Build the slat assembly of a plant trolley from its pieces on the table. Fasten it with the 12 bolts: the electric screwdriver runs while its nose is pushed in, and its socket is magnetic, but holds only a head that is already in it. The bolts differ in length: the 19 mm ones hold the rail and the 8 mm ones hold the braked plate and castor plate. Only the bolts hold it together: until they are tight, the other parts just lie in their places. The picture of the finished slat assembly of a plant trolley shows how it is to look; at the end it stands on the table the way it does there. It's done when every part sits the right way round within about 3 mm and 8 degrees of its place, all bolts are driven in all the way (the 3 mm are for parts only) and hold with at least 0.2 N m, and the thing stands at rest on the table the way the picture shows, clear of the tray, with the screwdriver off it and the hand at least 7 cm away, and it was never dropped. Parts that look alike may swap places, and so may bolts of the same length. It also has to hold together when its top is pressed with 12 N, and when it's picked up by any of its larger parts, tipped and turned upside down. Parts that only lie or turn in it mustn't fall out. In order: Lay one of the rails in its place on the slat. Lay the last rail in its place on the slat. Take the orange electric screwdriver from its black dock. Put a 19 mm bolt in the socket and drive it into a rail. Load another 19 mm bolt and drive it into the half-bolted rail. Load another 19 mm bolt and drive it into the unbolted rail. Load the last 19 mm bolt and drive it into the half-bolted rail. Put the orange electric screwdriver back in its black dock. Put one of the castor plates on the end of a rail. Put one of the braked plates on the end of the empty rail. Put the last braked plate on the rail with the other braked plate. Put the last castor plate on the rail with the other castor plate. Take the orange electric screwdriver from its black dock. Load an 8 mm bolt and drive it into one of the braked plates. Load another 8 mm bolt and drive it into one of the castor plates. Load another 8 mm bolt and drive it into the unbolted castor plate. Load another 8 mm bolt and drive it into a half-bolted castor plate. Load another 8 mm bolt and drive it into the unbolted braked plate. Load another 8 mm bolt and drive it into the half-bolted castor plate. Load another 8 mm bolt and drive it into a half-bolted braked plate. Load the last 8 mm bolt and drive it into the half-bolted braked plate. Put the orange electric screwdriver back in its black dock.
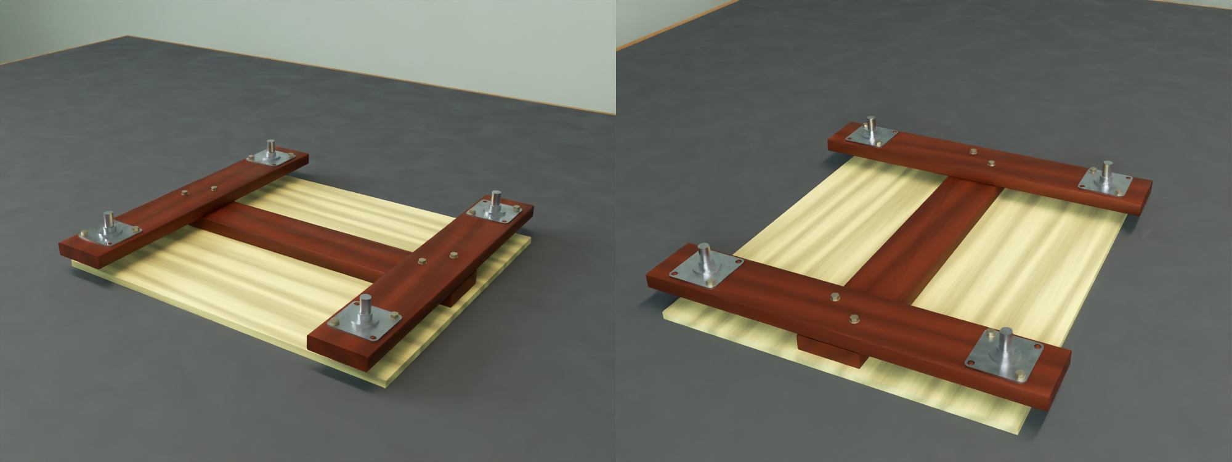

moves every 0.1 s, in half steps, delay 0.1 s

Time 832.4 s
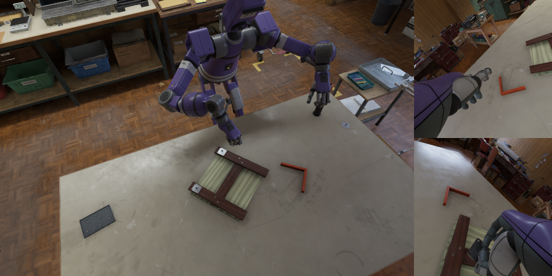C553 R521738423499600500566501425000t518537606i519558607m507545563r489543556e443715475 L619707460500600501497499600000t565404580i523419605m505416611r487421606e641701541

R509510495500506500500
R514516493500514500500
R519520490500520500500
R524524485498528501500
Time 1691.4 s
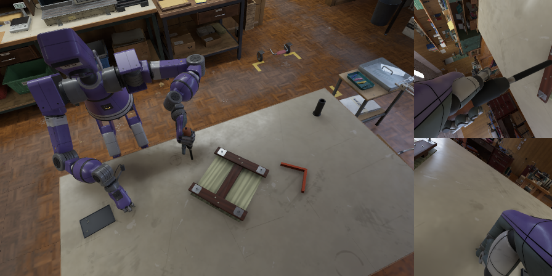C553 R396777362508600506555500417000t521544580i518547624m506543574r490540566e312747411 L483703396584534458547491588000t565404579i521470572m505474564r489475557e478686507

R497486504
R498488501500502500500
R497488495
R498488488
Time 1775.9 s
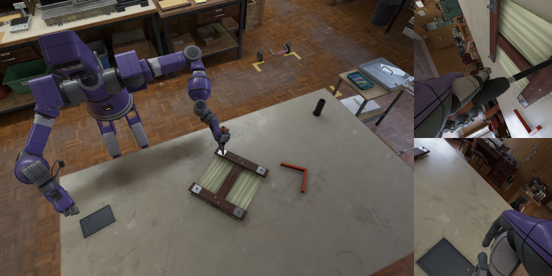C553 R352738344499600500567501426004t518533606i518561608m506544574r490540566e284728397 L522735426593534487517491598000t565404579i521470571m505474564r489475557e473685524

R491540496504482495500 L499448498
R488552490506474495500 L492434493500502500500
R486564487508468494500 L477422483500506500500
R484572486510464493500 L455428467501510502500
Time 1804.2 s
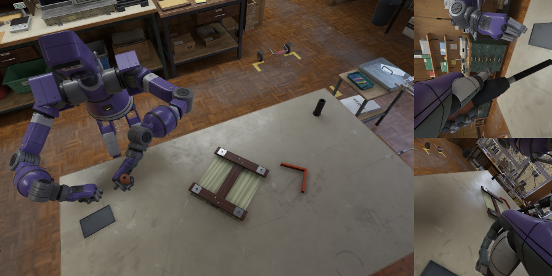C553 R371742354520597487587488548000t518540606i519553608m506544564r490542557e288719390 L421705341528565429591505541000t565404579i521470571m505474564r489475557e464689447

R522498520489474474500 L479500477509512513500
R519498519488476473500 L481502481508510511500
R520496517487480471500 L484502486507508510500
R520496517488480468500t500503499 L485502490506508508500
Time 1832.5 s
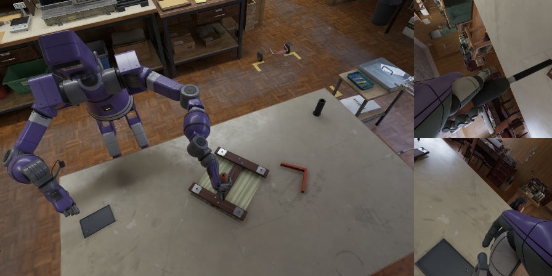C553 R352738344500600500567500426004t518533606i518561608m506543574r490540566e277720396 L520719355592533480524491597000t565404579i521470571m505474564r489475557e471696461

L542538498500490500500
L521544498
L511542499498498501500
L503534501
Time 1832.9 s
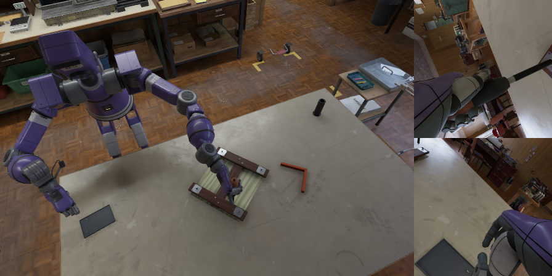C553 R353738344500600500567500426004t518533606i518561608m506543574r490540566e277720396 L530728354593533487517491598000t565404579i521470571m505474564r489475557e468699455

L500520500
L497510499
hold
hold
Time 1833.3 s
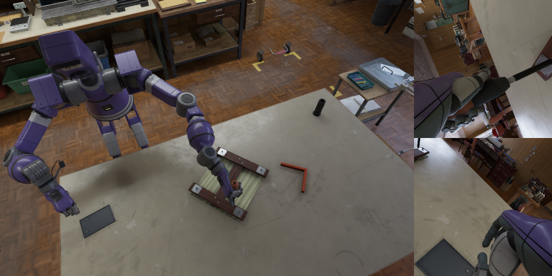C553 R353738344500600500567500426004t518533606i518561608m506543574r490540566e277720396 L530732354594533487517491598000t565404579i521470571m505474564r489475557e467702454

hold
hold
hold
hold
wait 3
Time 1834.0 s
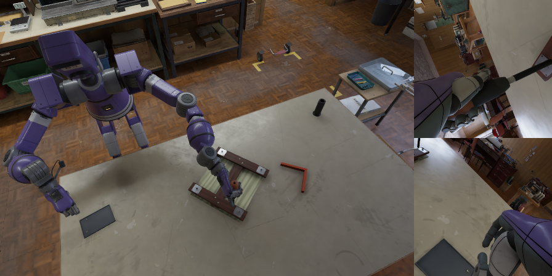C553 R353738344500600500567500426004t518533606i518561608m506543574r490540566e277720396 L530732354594533487517491598000t565404579i521470571m505474564r489475557e467702454

hold
hold
hold
hold
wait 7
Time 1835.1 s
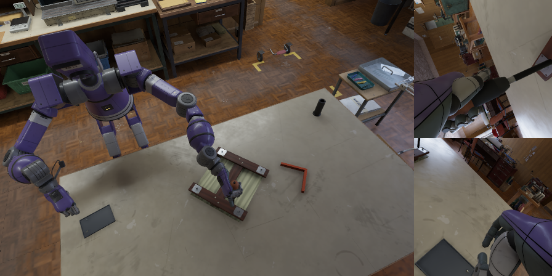C553 R353738344500600500567500426004t518533606i518561608m506543574r490540566e277720396 L530732354594533487517491598000t565404579i521470571m505474564r489475557e467702454

hold
hold
hold
hold
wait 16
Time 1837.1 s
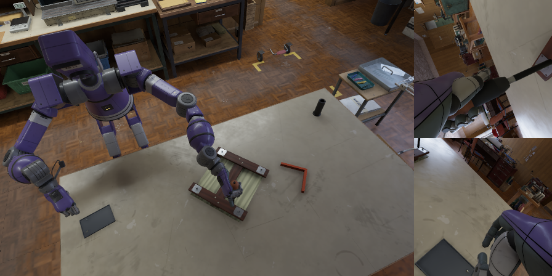C553 R353738344500600500567500426004t518533606i518561608m506543574r490540566e277720396 L530732354594533487517491598000t565404579i521470571m505474564r489475557e467702454

hold
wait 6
L502498499
L508500498
L513500495
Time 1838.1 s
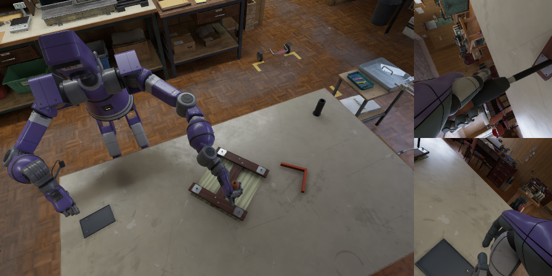C553 R353738344500600500567500426004t518533606i518561608m506543574r490540566e277720396 L531732354594533487517491598000t565404579i521470571m505474564r489475557e467702454

L520502494
L520502496
L514504497
L506504499
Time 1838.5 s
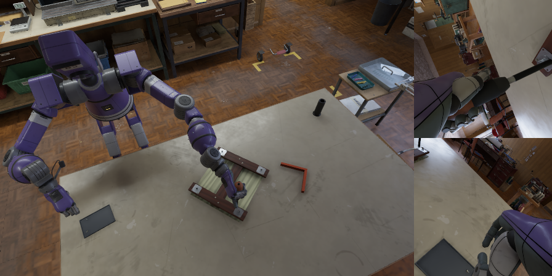C553 R353738344500600500567500426004t518533606i518561608m506543574r490540566e277720396 L535733353594533487517491598000t565404579i521470571m505474564r489475557e464701450

L502504499
hold
L500502500
L498502501
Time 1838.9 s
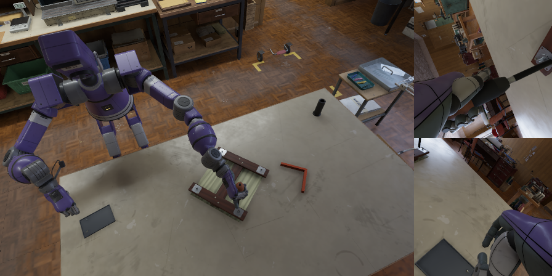C553 R353738344500600500567500426004t518533606i518561608m506543574r490540566e277720396 L536734353594533487517491598000t565404579i521470571m505474564r489475557e463702448

L498502501
hold
hold
hold
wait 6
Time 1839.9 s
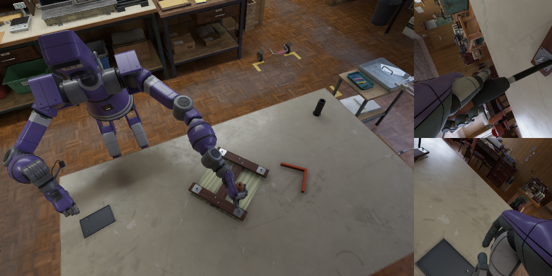C553 R352738344500600500567500426004t518533606i518561608m506543574r490540566e277720396 L535734353593533487517492598000t565404579i521470571m505474564r489475557e463702448

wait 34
L498502501
L496502502
L497502504
hold
L496496502
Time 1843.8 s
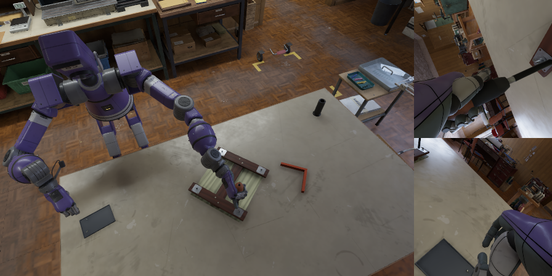C553 R353738344500600500567500426004t518533606i518561608m506543574r490540566e277720396 L535735353594533487517491598000t565404579i521470571m505474564r489475557e464702449

hold
hold
hold
hold
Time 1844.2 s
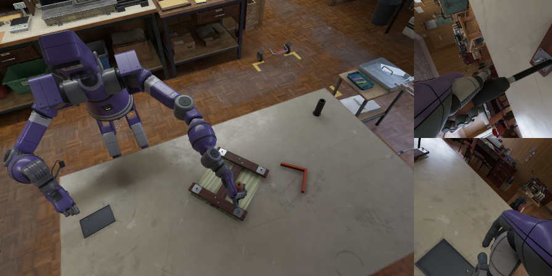C553 R353738344500600500567500426004t518533606i518561608m506543574r490540566e277720396 L535734354594533487517492598000t565404579i521470571m505474564r489475557e464702450

hold
L501500497
hold
hold
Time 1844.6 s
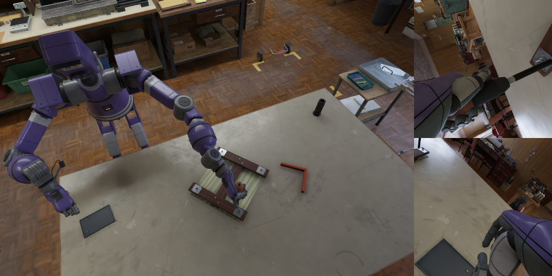C553 R353738344500600500567500426004t518533606i518561608m506543574r490540566e277720396 L535734353594533487516492598000t565404579i521470571m505474564r489475557e464702449

hold
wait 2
L500500500
hold
hold
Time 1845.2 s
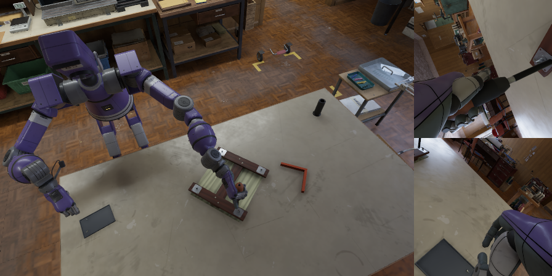C553 R353738344500600500567500426004t518533606i518561608m506543574r490540566e277720396 L535735353594533487517491598000t565404579i521470571m505474564r489475557e463702449

L500500500
L500506500
L500510500
L500512500
L500514500
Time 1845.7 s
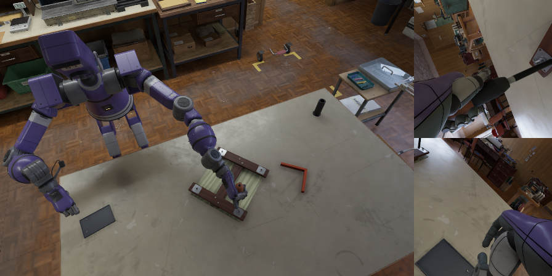C553 R352738344500600500567500426004t518533606i518561608m506543574r490540566e277720396 L535735353593533487517491598000t565404579i521470571m505475564r489475557e463702448

hold
L500508500
hold
hold
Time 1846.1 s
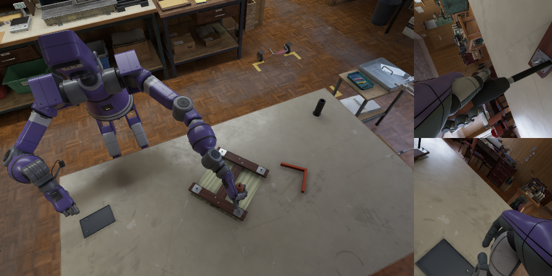C553 R352738344500600500567500426004t518533606i518561608m506543574r490540566e277720396 L535736353593534487517492598000t565404579i521470571m505475564r489475557e463703448

hold
hold
L500510500
hold
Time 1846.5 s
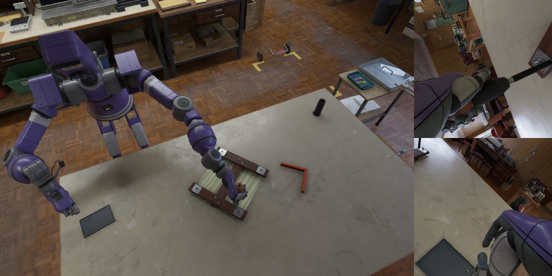C553 R352738344500600500567500426004t518533606i518561608m506543574r490540566e277720396 L535736353593534487517492598000t565404579i521470571m505475564r489475557e463703448

hold
hold
hold
hold
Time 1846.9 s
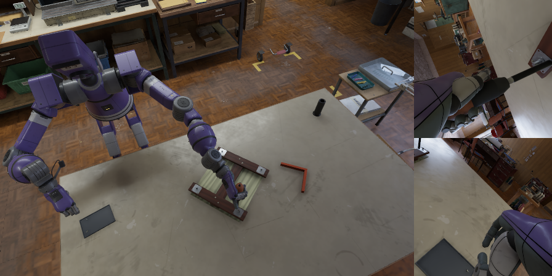C553 R352738344500600500567500426004t518533606i518561608m506543574r490540566e277720396 L535736353593534487517492598000t565404579i521470571m505475564r489475557e463703448

hold
L501510497
hold
L500508500
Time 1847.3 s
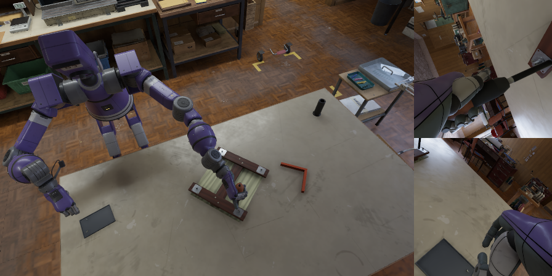C553 R352738344500600500567500426004t518533606i518561608m506543574r490540566e277720396 L535736353593534487517492598000t565404579i521470571m505475564r489475557e462703448

hold
hold
hold
hold
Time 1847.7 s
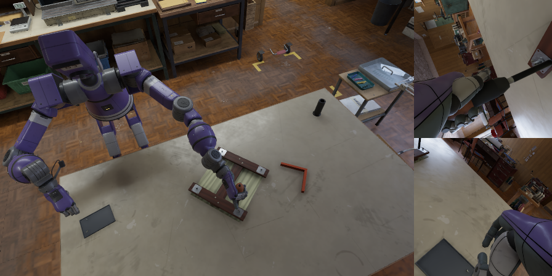C553 R352738344500600500567500426004t518533606i518561608m506543574r490540566e277720396 L535736353593534487517492598000t565404579i521470571m505475564r489475557e463703448

hold
hold
hold
L500510500
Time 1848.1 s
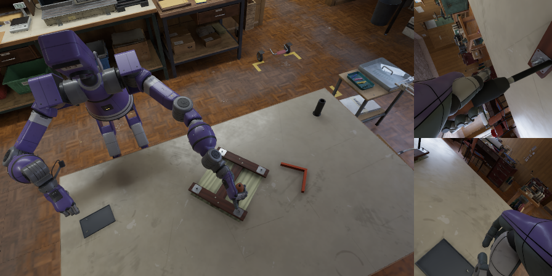C553 R352738344500600500567500426004t518533606i518561608m506543574r490540566e277720396 L535736353593534487517492598000t565404579i521470571m505475564r489475557e463703448

hold
L500510500
hold
L499510498
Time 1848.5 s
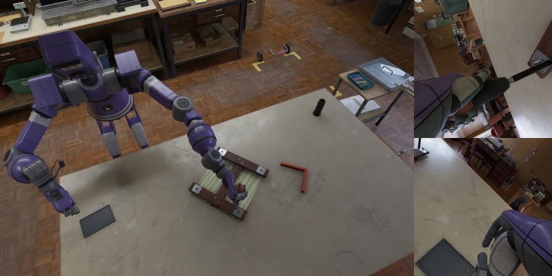C553 R352738344500600500567500426004t518533606i518561608m506543574r490540566e277720396 L535737353593534487517492598000t565404579i521470571m505475564r489475557e463703448

hold
hold
L500510500
hold
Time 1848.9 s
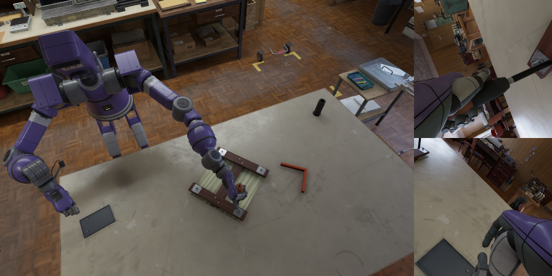C553 R352738344500600500567500426004t518533606i518561608m506543574r490540566e277720396 L535737353593534487517492598000t565404579i521470571m505475564r489475557e462703448

hold
hold
hold
hold
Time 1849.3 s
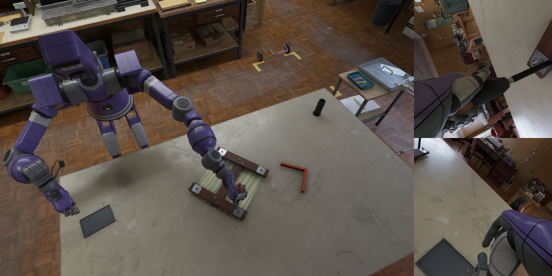C553 R352738344500600500567500426004t518533606i518561608m506543574r490540566e277720396 L535737353593534487516492598000t564404579i521471571m505475563r489475556e462703448

Lr500498496
hold
hold
hold
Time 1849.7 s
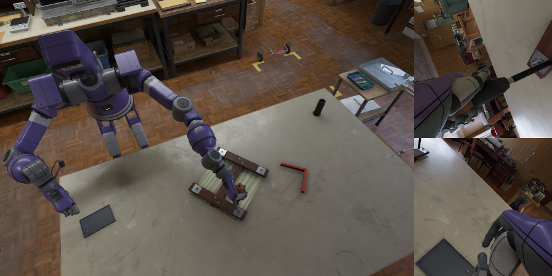C553 R352738344500600500567500426004t518533606i518561608m506543574r490540566e277720396 L535737353593534487517492598000t565404579i521470571m505475564r489475556e462703448

hold
hold
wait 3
L500506500
L499504498
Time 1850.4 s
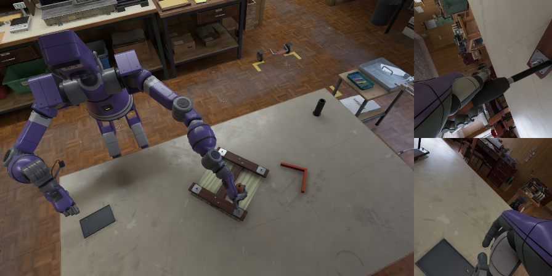C553 R352738344500600500567500426004t518533606i518561608m506543574r490540566e277720396 L535737353593534487517492598000t565404579i521470571m505475564r489475556e462703448

L501502497
L501502497
L500502500
L500502500
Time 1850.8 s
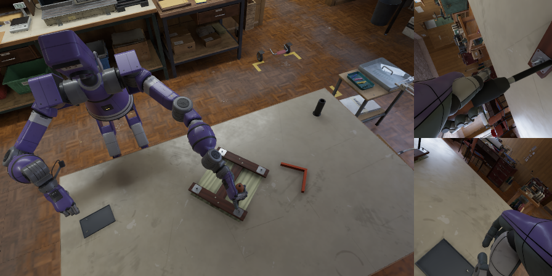C553 R352738344500600500567500426004t518533606i518561608m506543574r490540566e277720396 L535736353593534487517492598000t565404579i521470571m505475564r489475556e462703448

hold
hold
hold
hold
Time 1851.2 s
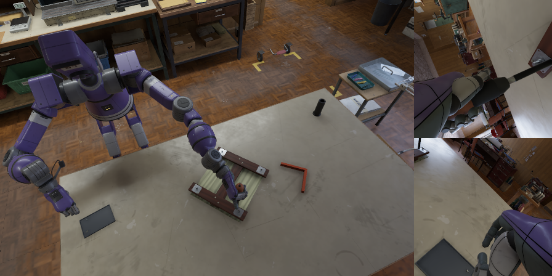C553 R352738344500600500567500426004t518533606i518561608m506543574r490540566e277720396 L535736353593534487517491598000t565404579i521470571m505475564r489475556e462703448

hold
hold
hold
hold
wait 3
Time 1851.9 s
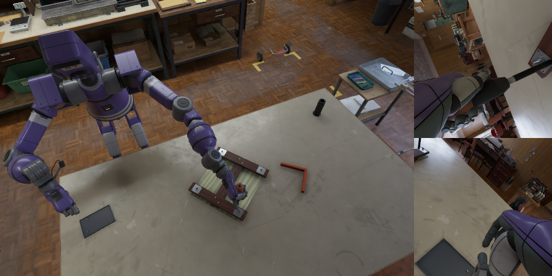C553 R352738344500600500567500426004t518533606i518561608m506543574r490540566e277720396 L535736353593534487517491598000t565404579i521470571m505475564r489475556e462703448

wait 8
L500502500
L500500500
hold
L500498500
hold
hold
hold
hold
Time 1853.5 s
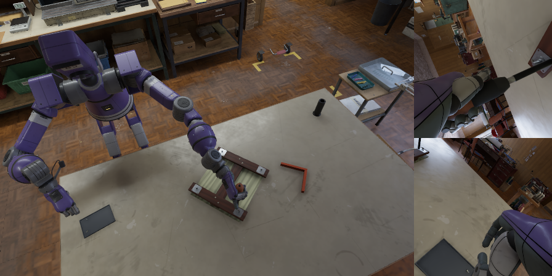C553 R353738344500600500567500426004t518533606i518561608m506543574r490540566e277720396 L535736353593533487517491598000t565404579i521470571m505475564r489475557e463703448

hold
hold
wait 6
L498498501
hold
